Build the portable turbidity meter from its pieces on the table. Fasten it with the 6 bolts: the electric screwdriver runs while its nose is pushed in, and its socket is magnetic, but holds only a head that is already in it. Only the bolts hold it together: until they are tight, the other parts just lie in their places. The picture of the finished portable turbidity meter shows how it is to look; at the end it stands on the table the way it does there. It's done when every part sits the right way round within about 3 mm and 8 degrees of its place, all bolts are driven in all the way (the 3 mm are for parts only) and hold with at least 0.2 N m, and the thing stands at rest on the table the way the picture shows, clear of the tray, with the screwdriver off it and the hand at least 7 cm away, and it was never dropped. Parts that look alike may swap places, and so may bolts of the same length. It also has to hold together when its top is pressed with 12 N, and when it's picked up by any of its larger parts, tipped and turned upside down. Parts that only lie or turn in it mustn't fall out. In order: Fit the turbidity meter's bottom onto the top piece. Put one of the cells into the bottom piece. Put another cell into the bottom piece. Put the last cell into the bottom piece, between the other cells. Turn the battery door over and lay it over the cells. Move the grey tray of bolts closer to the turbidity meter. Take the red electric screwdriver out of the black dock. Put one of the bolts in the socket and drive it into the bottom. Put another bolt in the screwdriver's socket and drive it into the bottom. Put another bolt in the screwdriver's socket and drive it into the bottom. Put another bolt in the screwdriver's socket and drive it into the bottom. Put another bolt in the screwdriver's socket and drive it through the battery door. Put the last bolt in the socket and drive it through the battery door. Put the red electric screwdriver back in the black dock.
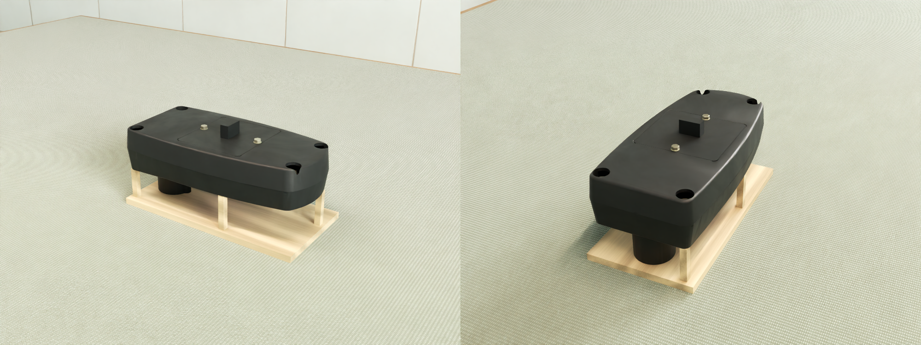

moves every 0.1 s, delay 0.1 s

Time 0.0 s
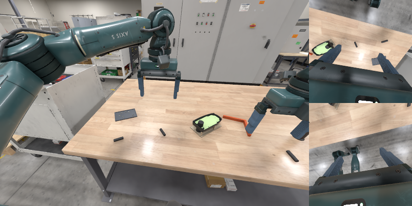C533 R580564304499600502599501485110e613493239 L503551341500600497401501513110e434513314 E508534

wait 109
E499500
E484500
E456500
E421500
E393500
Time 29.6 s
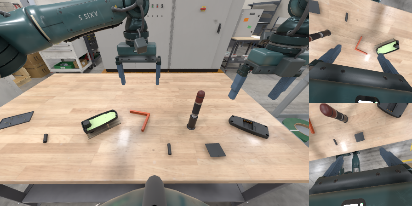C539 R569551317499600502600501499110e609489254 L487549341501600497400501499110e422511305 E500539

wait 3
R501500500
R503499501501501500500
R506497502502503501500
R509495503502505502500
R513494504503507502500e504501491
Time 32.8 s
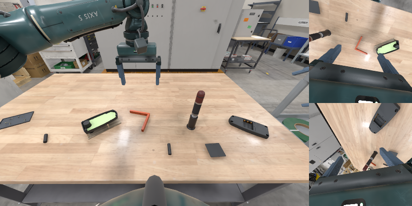C539 R629557343461570560505566425110e631542241 L487550341501600497400501499110e422512305 E500539

R486505537494507509500e492502538
R487503536492507507500e491492537 Le500499500
R491504528491507505500e490490532
R494497525490508503500e489487532 Le501503499
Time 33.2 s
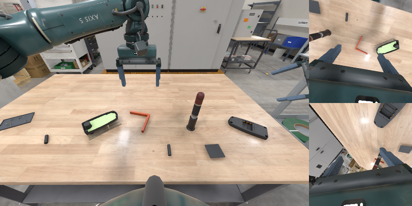C539 R624561357458571557491559420110e629543255 L487550341501600497400501498110e422512305 E500539

R493494522490508501500e487481529
R495494516489508499500e487481526
R494495511487507498500e486478523
R494501505486506497500
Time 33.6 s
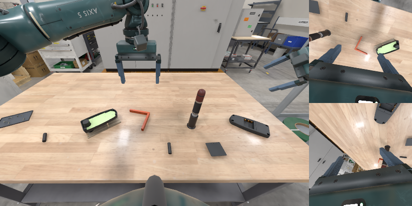C539 R622556367462578550480545413110e623534269 L487548341501600497400501499110e422511305 E500539

R496505499485506495500e488481516
R498504496485507495500
R501499494486507494500e487480512
R504497493487508493500
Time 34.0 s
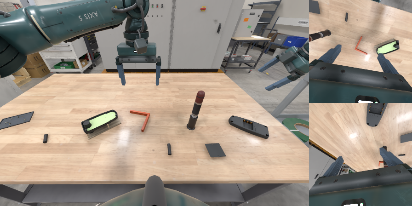C539 R620559368471589534473527407110e618527276 L487549341501600497400501499110e422511305 E500539

R507491493489508493500e488481508
R508489492490508493500
R509487491492509493500e489482505
R509488491493509493500
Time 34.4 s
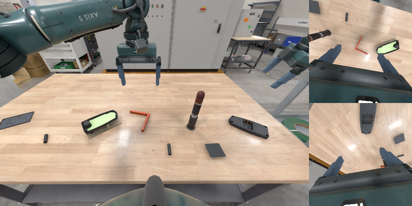C539 R623557364484597520464513408110e613520281 L487550341501600497400501499110e422512305 E500539

R509488491493508494500e490485503
R507490491493507495500
R506493490493506495500
R505496490494506495500e494493501
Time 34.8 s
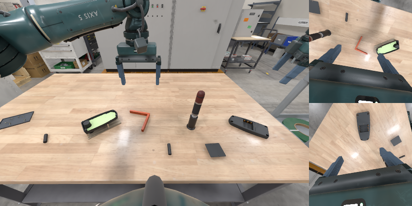C539 R627552360494599511454507412110e609513282 L487549341501600497400501499110e422511305 E500539

R503497491494505496500
R503498492495504497500
R502499494496503498500
R502500496497502499500
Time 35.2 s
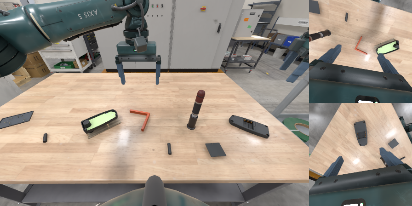C539 R629550356501600503447503415110e606510283 L487548341501600497400501499110e422511305 E500539

R501500498e499496501
hold
hold
hold
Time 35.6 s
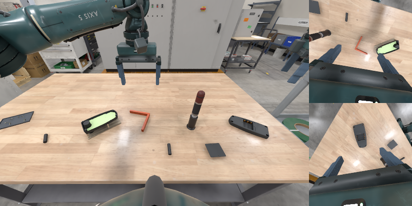C539 R629551355502600500446501416110e606509283 L487549341501600497400501499110e422511305 E500539

R500500500
hold
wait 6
R500502500
R500507500
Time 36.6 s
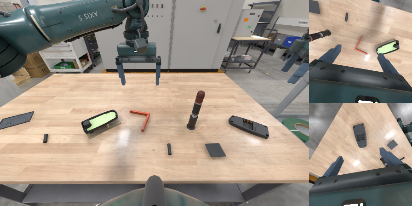C539 R629551355502600500446501416110e606509283 L487549341501600497400501499110e422511305 E500539

R501517500e508510497
R501531501e514519495
R500542501
R499547500
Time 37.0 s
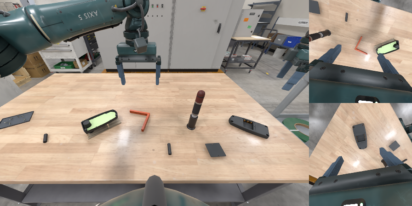C539 R629560355502600500446501416110e610514281 L487549341501600497400501499110e422511305 E500539

R498549500
R499549501500500500500e509523498
R500549501
R500550500
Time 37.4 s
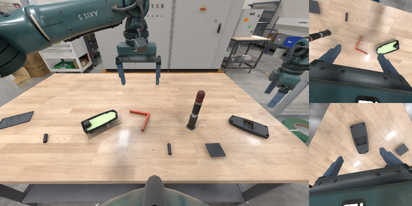C539 R629582355502600500446501416110e615522279 L487549341501600497400501499110e422511305 E500539

R499549500
R500547500
R500541500
R500528500
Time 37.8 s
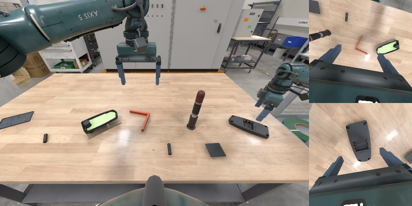C539 R629603355502600499446500416110e616531280 L487549341501600497400501499110e422511305 E500539

R500515500500500499500
hold
R500501500
hold
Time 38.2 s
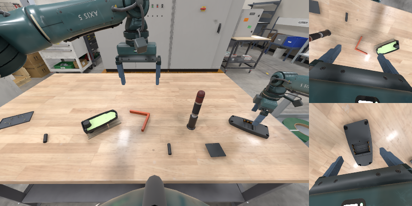C539 R629609355503600499446501416110e615535281 L487549341501600497400501499110e422511305 E500539

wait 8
R501501500
R501505499
R500511499
R501520498500500501500
R502528498
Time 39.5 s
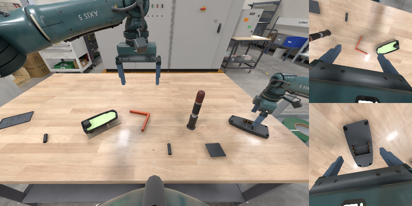C539 R629611355503600499446501416110e615536282 L487549341501600497400501499110e422511305 E500539

R501529497
R499522498
R500516499
R500512499
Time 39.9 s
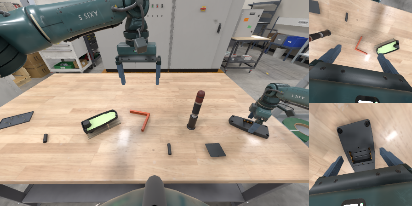C539 R629622354502600499446500416110e614541283 L487549341501600497400501499110e422511305 E500539

R500507500
hold
hold
R500500500500501500460
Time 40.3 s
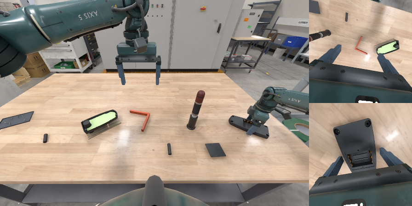C539 R629626354502600499446500416110e614543283 L487549341501600497400501499110e422511305 E500539

hold
R500500500500500500500
hold
hold
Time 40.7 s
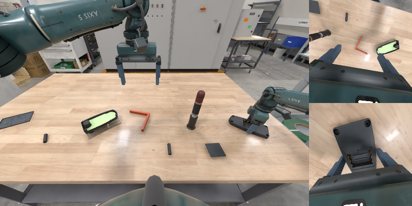C539 R629626354502600499445501416089e614543283 L487549341501600497400501499110e422511305 E500539

hold
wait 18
R500498500
R500494500
R500487500500501500500
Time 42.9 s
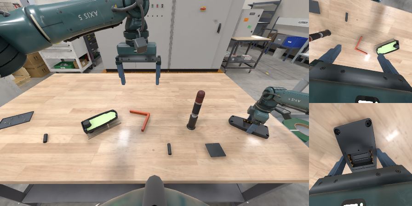C539 R629626354502600499445500416089e614543283 L487549341501600497400501499110e422511305 E500539

R500479500500503500500
R500472500500505500500
R499465500500508500500e504481494
R500459500500511500500
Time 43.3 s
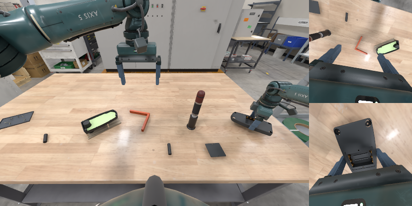C539 R629617354502600499442501419089e616539281 L487549341501600497400501499110e422511305 E500539

R500456499500513500500
R500455499500515500500
R499455499500517500500
R499456499499519500500
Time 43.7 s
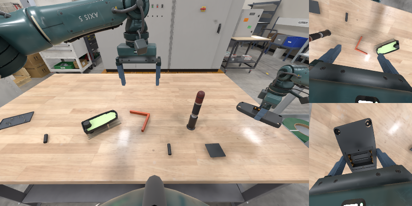C539 R630599354502600500427501432089e617531278 L487550341501600497400501499110e422512305 E500539

R499456499500520500500
R498455499500522500500e495480499
R499456498500524500500
R499457498500525500500
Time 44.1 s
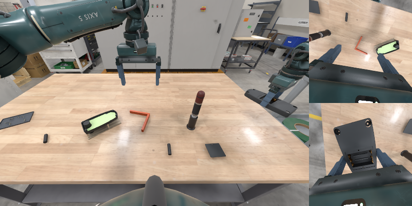C539 R630579353501600499410501457089e617522277 L487549341501600497400501499110e422511305 E500539

R499460498500527500500
R499467499500526500500
R499479500499519500500
R499490500499511500500
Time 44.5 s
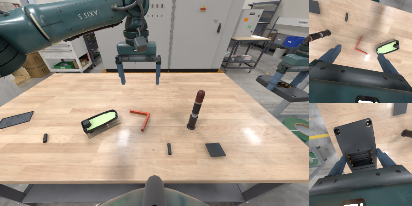C539 R630562352501600499400501495089e614515277 L487549341501600497400501499110e422511305 E500539

R500497500500505500500
R500499500
hold
hold
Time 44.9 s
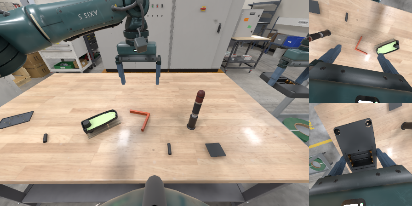C539 R630559352501600498400501506089e613514278 L487549341501600497400501499110e422511305 E500539

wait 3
B500503500
B500507500
B500512500
B500516500
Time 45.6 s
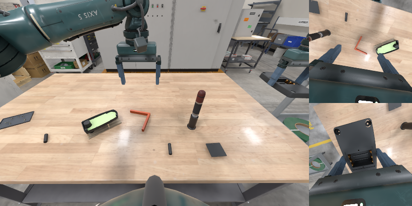C539 R630559352500600498400501506089e613514277 L487549341501600497400500499110e422511305 E500539

B500520500
B499523500
B499526499
B500529499
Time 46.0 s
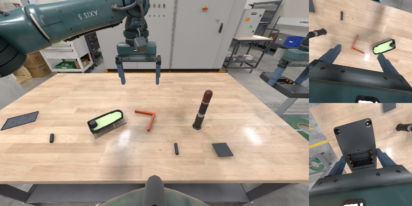C539 R630559352500600498400501506089e613514277 L487549341501600497400501499110e422511305 E500539

B500532500
B500534500
B499536500
B499537500
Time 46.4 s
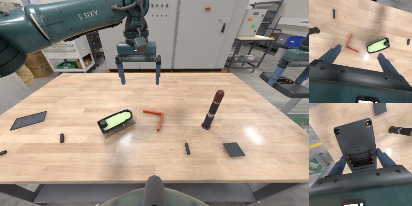C539 R630559352501600498400501506089e613514277 L487549341501600497400501499110e422511305 E500539

B499537500
B500538499
B500538499
B500537500
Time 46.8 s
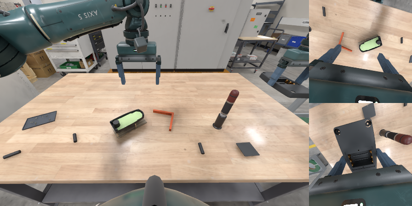C539 R630559352501600498400501506089e613514277 L487549341501600497400501499110e422511305 E500539

B499535500
B499533500
B500531499
B500529500
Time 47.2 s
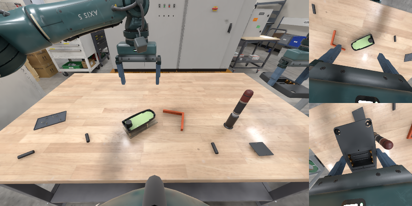C539 R630559352501600498400501506089e613514277 L487549341501600497400501499110e422511305 E500539

B500526500
B500523500
B500520499
B499516500
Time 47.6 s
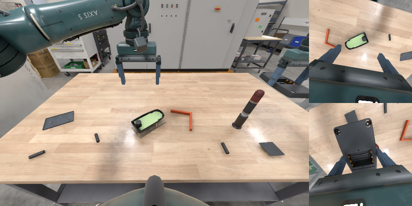C539 R630559352501600498400501506089e613514278 L487549341501600497400501499110e422511305 E500539

B499511500
B500507500
hold
hold
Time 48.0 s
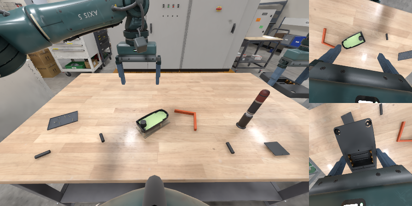C539 R630559352501600498400501506089e613514278 L487549341501600497400501499110e422511305 E500539

hold
hold
hold
hold
hold
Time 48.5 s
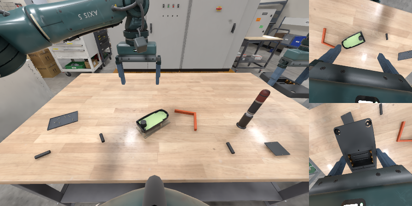C539 R630559352501600498400501506089e613514277 L487549341501600497400501499110e422511305 E500539

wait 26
R499498500 L499499500500498500500
R495494500500502500500 L496496499500494500500
R488489499500504500500 L490493498500487500500
R478483498500507500500 L478492496500476500500
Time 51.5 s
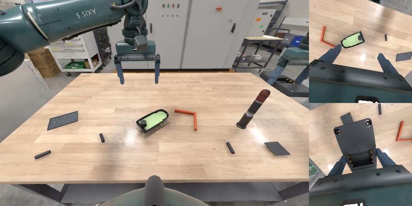C539 R629557352501600498400501508089e613514277 L486548341501600497400501492110e422511305 E500539

R468480497500509500500 L466495495500467500500
R458482496500510500500 L458501494500464500500
R453488496500510500500 L454506493500463500500
R452493497500509501500 L453508493500463500500e461502479
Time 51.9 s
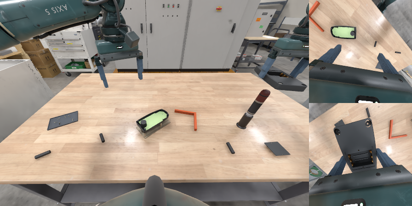C539 R614550350501600498402501521089e612510276 L471547340502600498416501446110e410510300 E500539

R452495497500508501500 L453510493500463500500
R452497496499508501500e492490503 L454512493499463500500
R453498495499509500500 L455512493499464500500
R452500495500509500500 L458513494500464500500
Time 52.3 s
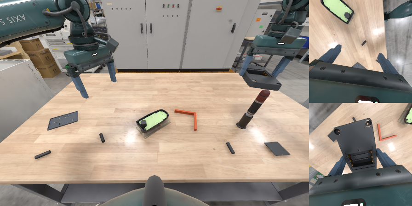C539 R593549348500600498406501534089e610506276 L450552338504600499458501409110e394512291 E500539

R451502495500508501500 L466513495500468500500
R452504496500508501500 L478510497500477501500
R454506496500508500500e484491509 L489506499500486501500
R454508496500508500500 L496502500500493500500
